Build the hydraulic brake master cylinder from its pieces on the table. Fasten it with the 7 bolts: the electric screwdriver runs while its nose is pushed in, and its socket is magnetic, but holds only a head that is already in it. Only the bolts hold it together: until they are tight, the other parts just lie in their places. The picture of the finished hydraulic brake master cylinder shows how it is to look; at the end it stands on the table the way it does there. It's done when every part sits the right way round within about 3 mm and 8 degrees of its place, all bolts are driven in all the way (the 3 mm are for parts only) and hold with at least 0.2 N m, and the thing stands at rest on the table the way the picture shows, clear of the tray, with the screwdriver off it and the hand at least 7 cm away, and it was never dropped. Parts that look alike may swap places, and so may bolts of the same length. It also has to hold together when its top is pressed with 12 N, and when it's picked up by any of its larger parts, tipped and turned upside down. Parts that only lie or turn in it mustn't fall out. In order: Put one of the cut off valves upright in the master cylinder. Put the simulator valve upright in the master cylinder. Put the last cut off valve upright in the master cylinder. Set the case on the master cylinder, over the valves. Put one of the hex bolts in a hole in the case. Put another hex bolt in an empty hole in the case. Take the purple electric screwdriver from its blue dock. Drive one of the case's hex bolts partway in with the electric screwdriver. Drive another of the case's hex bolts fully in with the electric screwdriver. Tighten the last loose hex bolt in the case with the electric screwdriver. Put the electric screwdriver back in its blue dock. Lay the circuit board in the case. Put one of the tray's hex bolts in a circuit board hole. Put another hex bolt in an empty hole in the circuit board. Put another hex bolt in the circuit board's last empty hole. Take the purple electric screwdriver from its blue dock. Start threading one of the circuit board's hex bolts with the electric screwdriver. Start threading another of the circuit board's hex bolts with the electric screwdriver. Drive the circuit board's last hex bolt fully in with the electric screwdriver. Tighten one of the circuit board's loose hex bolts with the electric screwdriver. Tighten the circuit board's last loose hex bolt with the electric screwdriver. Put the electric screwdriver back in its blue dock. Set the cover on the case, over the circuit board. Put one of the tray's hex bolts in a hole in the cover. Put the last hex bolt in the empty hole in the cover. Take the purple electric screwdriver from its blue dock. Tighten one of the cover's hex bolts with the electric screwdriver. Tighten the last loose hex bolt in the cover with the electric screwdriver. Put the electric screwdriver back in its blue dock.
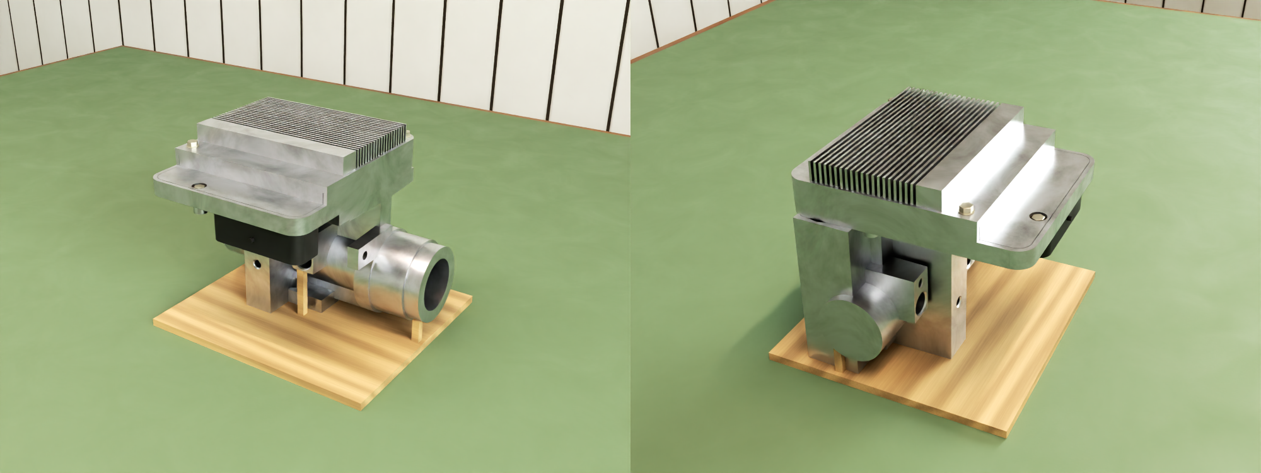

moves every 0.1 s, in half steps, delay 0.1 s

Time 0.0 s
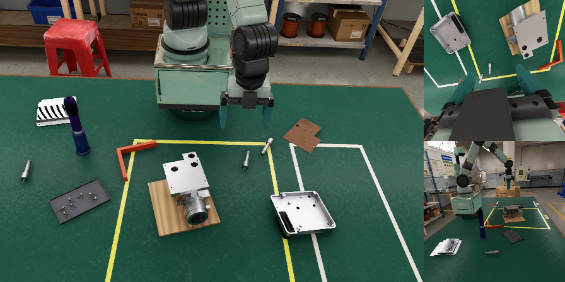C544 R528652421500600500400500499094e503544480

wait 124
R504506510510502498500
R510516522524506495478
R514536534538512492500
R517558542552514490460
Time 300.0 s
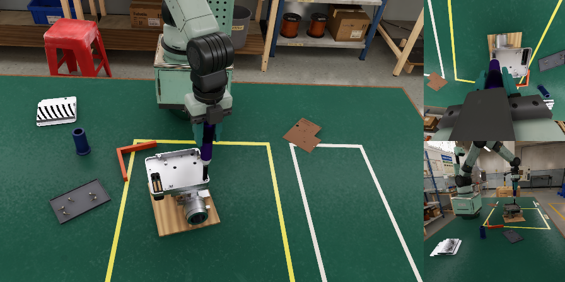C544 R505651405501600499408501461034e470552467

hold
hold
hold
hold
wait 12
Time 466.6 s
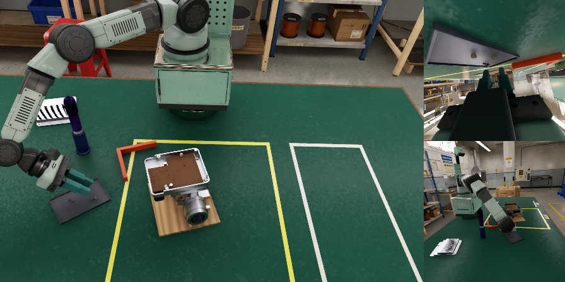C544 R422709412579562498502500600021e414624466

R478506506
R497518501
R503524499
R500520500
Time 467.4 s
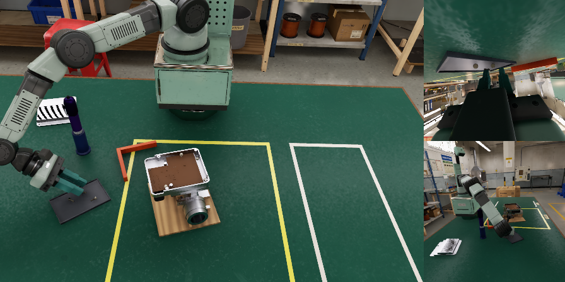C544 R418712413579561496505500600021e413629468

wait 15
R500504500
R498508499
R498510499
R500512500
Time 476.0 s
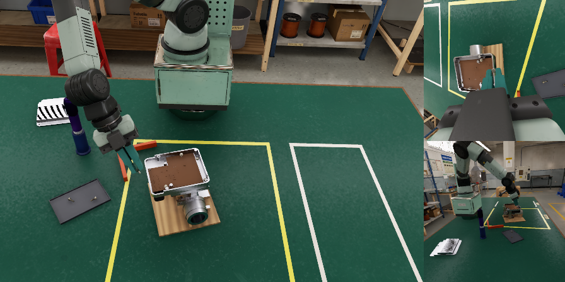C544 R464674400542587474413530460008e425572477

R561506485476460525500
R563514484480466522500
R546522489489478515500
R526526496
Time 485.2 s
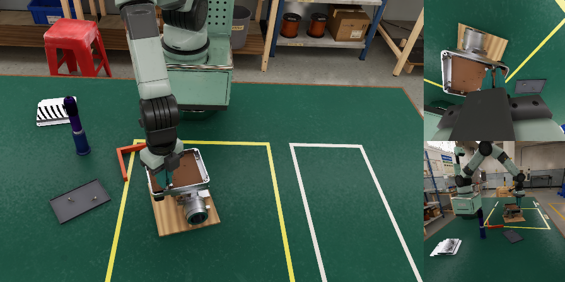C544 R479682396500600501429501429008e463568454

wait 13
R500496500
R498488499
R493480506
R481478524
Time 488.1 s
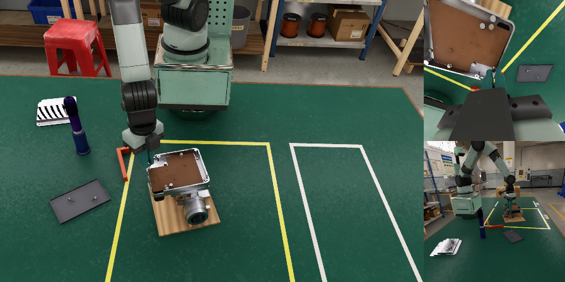C544 R466684414500600501431501427008e456561463

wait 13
R500502500
hold
R501504498
R501504498
R500504500
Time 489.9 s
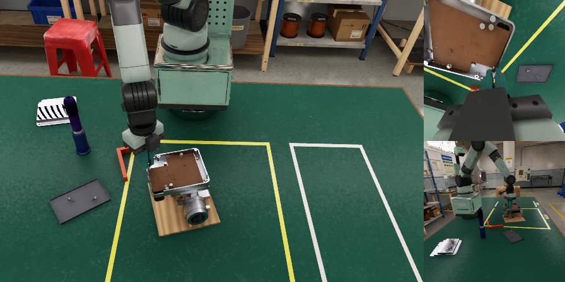C544 R466684414500600501431501427008e456561462

hold
hold
hold
R498500499
R499502497
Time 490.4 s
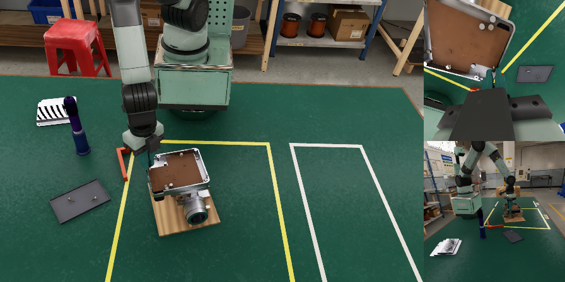C544 R466685414500600501431501427008e456561462

hold
hold
R501500503
hold
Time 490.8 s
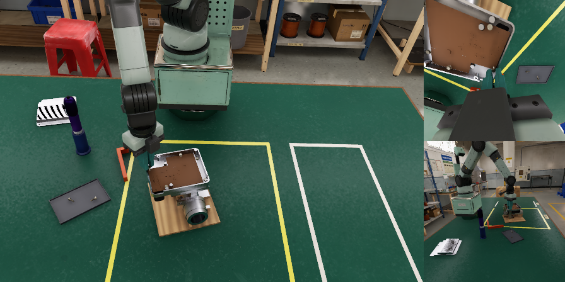C544 R466685414500600501431501427008e456562462

hold
hold
R498502499
R501506498
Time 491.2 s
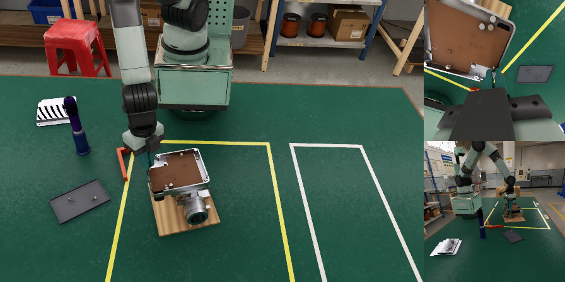C544 R466685414500600501431501427008e456562462

R501508498
R500508500
hold
hold
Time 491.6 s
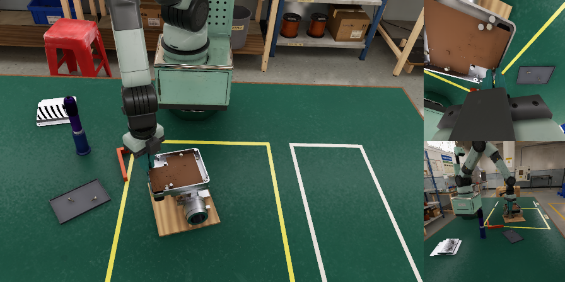C544 R466687414500600501431501427008e456563461

hold
hold
hold
hold
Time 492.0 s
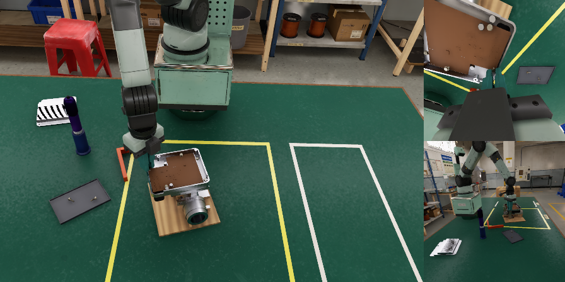C544 R466687414500600501431501427008e456563461

hold
hold
hold
hold
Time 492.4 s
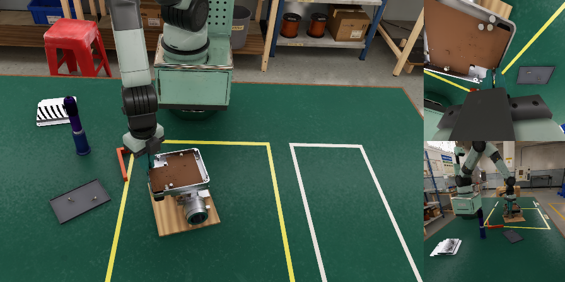C544 R466687414500600501431501427008e456563461

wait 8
R500500500499500502505
hold
hold
hold
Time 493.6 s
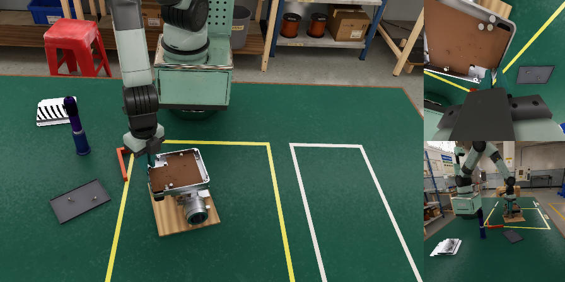C544 R466687414499600501431500427013e457562461

hold
hold
hold
hold
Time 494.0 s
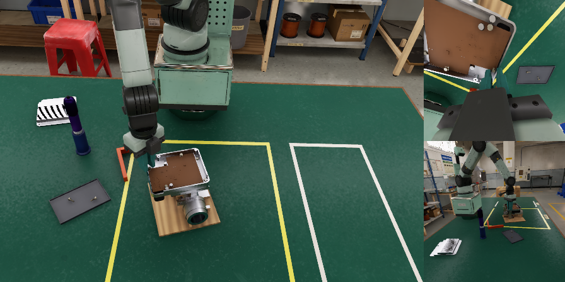C544 R466687414499600501431500427013e457562461

hold
R500490500
R500478500
R500474500
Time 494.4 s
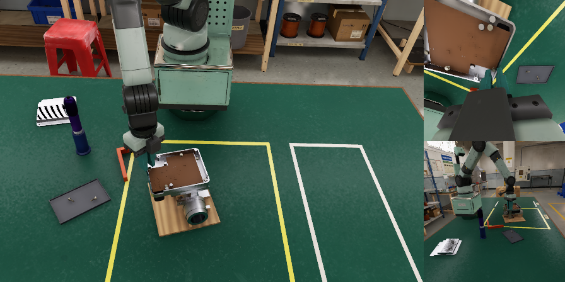C544 R466685414499600501431500427013e457562461

R500474500501500498517
R500478500
R500484500
R499492502
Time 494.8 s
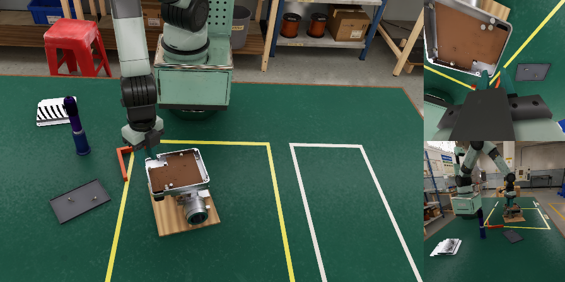C544 R466680414499600501431500427030e456559465

hold
hold
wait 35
R497488501
R493464506500502500500
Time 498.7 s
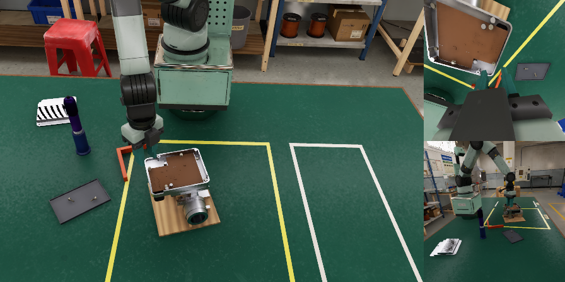C544 R466679414500600501431500427030e456558465

R479442515500514500500
R458432528500532500500
R442434540500546500506
R437446545500558500500
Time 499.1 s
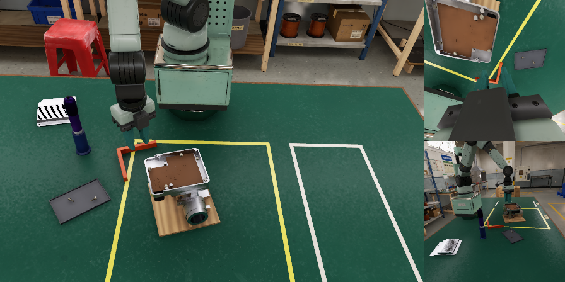C544 R459666419500600501420500440030e456551474

R435458546500564500512
R434468548500562500500
R431474549500564500506e497482542
R432478547500564500500
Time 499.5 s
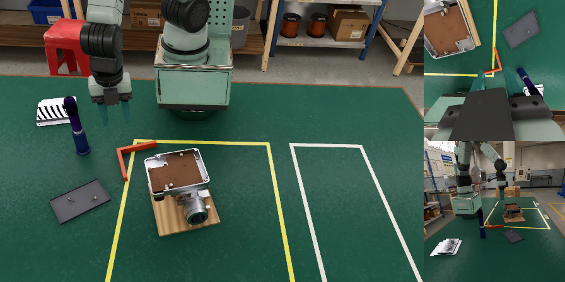C544 R444658429500600500402500482048e458544486

R434480548500562500508
R431482551500564500500
R430488553500564500500
R428490552502564501500
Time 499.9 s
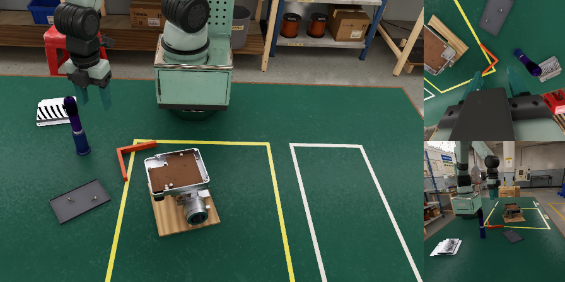C544 R430654440500600500405500530056e457541494

R423496554502564501500
R414502559500562500500
R417516556500552500500
R433536545500534500500
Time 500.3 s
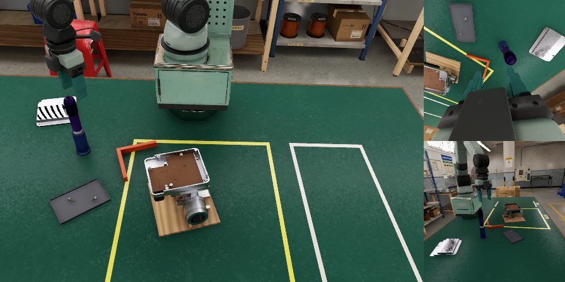C544 R412653452501600500429500570056e454541497

R454554532500516500496
R480562516
R498566506501500503500
R504568502
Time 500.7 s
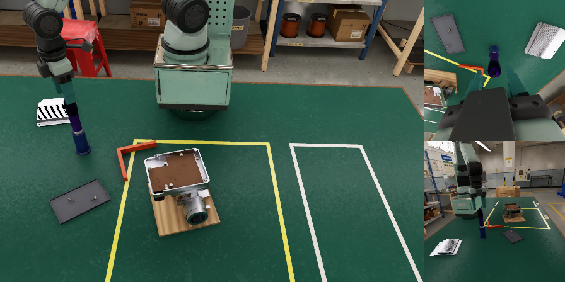C544 R404665457501600500437501578052e446546495

R504564500e467528480
R503554499
R503538499
hold
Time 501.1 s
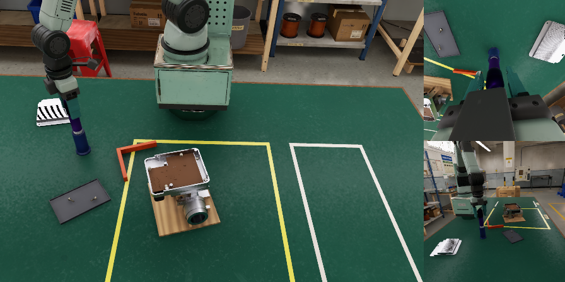C544 R405678457500600500437500578052e439552490

R500504500
hold
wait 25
R500500500500500500492
hold
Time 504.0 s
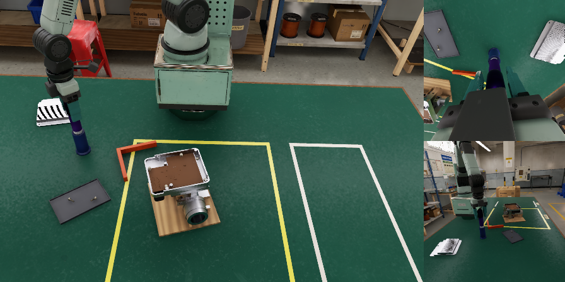C544 R405679457500600500437500577052e438553489

R500500500500500500492
R500500500501500498492
hold
R499500502500502500492
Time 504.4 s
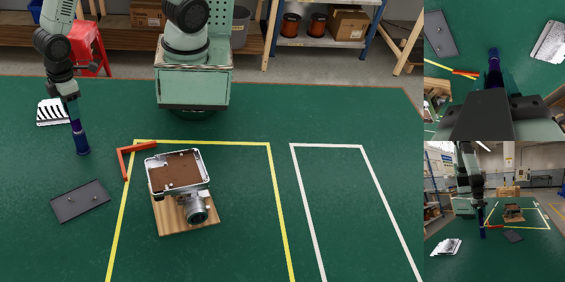C544 R405679457501600501437500577036e438553489

hold
hold
R500500500500500500500
R500500500500500500492
hold
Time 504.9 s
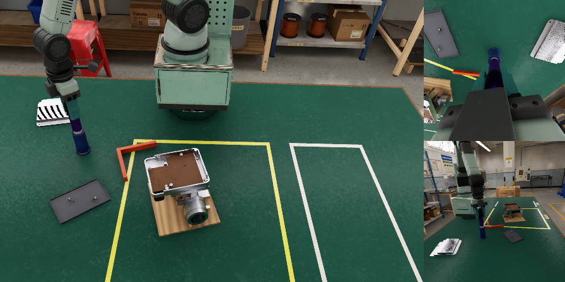C544 R405679458501600500437500578035e437553489

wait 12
R500490500
R499468502
R499442502
R503422499
